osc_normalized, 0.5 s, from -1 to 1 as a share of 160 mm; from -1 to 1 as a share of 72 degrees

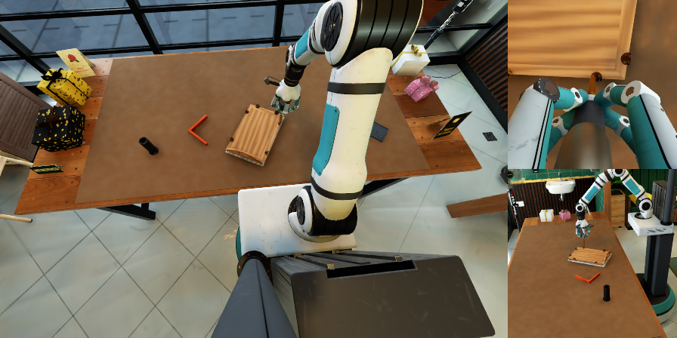R 574 -14 143, -3 6 -100, 16 -98 -6, 20, tips 0 -21 143, 17 -6 141, 10 12 140, -10 13 141, -19 -7 142. Base. Camera 0 181 836, 38 -4 -93, -10 -100 0

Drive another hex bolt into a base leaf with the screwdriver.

[0.002, 0.003, -0.018, 0.000, 0.000, 0.000, 0.94, 0.000, 0.000, 0.000, 0.000, 0.000, 0.000, 0.000, 0.000, 0.000, 0.000, 0.000, 0.000, 0.000, 0.000, 0.000, 0.000, 0.000, 0.000]
